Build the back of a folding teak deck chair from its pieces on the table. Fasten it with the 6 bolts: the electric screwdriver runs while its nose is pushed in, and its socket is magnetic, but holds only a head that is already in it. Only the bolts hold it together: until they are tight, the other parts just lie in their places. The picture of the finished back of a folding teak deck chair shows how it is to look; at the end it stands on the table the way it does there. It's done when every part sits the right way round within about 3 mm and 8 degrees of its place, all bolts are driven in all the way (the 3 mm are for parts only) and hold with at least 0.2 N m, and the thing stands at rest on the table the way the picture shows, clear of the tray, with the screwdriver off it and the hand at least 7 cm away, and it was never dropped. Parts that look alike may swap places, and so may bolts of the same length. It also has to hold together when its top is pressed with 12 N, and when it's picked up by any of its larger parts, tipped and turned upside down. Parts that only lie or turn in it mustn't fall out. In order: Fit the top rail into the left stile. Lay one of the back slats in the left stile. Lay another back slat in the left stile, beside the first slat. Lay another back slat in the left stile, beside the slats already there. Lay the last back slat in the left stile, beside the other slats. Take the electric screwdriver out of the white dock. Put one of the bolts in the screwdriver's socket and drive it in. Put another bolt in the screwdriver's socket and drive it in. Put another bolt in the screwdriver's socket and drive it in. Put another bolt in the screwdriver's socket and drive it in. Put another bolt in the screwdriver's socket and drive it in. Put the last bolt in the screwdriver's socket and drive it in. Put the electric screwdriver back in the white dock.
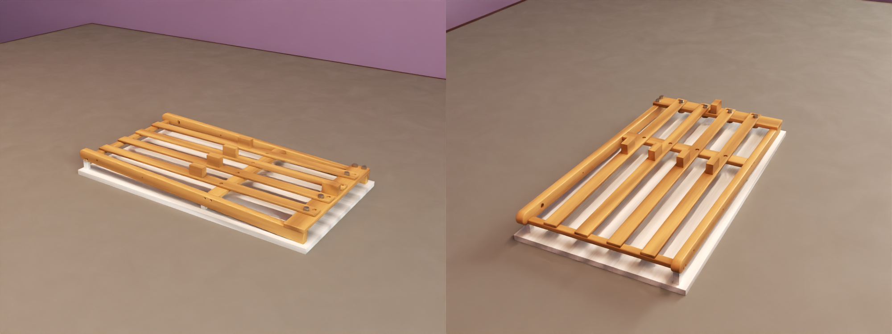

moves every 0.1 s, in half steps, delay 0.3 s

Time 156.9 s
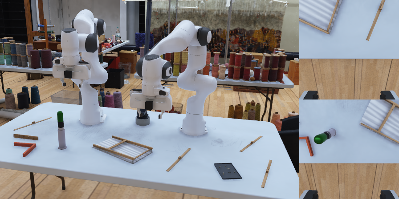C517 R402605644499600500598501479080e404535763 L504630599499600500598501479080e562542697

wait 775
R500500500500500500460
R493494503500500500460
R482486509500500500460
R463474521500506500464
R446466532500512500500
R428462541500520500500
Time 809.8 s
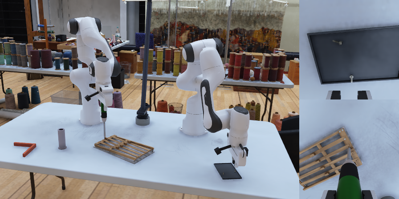C517 R439646673500600498458502591033e397536768 L610690594500600499499501600022e574558668

hold
hold
hold
hold
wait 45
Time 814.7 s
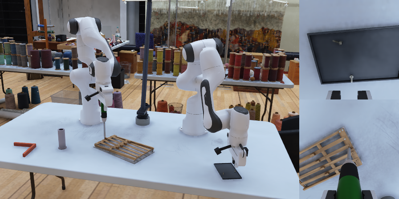C517 R439646673500600498458502591033e397536768 L610690594500600499499501600022e574558668

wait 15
R499500498
R499502498
R499502498
R499502498
R499504498
hold
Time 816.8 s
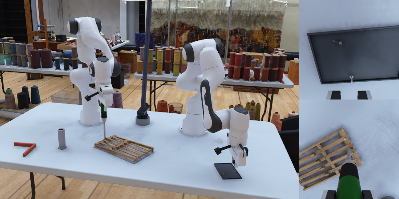C517 R438647673500600498458502591033e397536767 L610690594500600499499501600022e574558668

R500502500
R500502500
R500504500
hold
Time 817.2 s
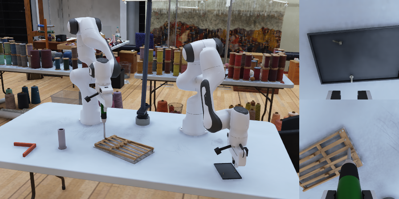C517 R438648673500600499458501591033e398536766 L610690594500600499499501600022e574558668

R500500500
hold
hold
hold
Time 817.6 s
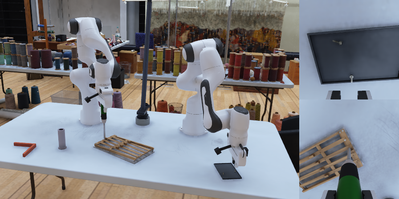C517 R438648673500600498458502591033e398536766 L610690594500600499499501600022e574558668

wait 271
R500502500
R500504500 L500502500
R501506502
R501506502
R500508500
R500510500
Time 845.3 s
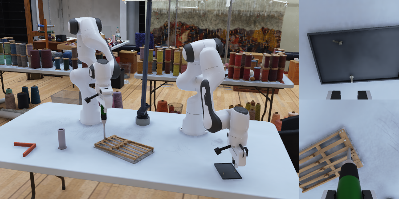C517 R438649673500600498458502591033e398536765 L610690594500600499499501600022e574558668

R500512500
hold
hold
hold
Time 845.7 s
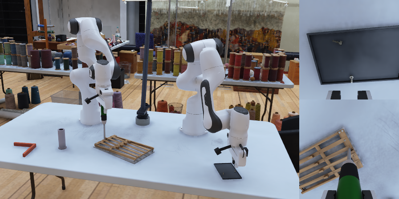C517 R438650673500600499458501591033e398536765 L610690594500600499499501600022e574558668

R501508502
hold
hold
R498508501
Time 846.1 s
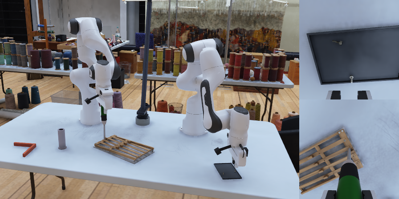C517 R438650673500600499458501591033e399536764 L610690594500600499499501600022e574558668

hold
hold
R499508503
hold
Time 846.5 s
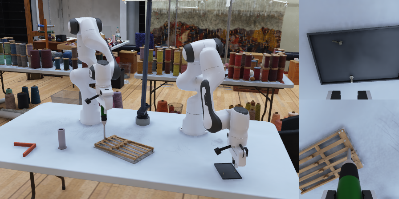C517 R438650673500600499458501591033e399536764 L610690594500600499499501600022e574558668

R500508500
R500508500
hold
hold
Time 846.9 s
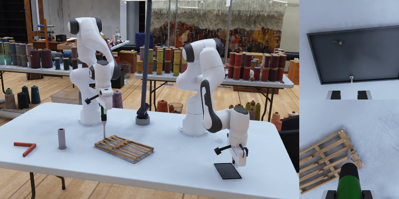C517 R438651673500600499458501591033e399536764 L610690594500600499499501600022e574558668

R500508500
hold
hold
hold
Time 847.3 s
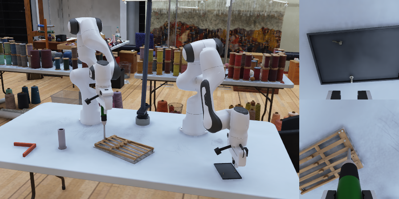C517 R438651673500600499458501591033e399536764 L610690594500600499499501600022e574558668

hold
hold
hold
hold
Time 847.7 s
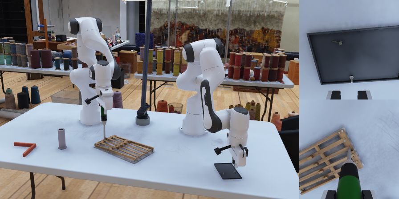C517 R438651673500600499458501591033e399536764 L610690594500600499499501600022e574558668

R499508503
hold
hold
hold
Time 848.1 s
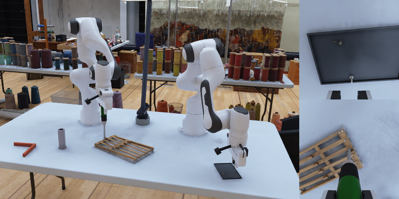C517 R438651673500600499458501591033e399536764 L610690594500600499499501600022e574558668

R500508500
hold
hold
R498508501
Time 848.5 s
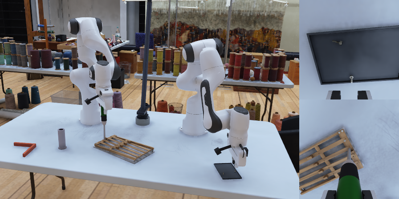C517 R438651673500600499458501591033e399536764 L610690594500600499499501600022e574558668

hold
hold
hold
R501508502
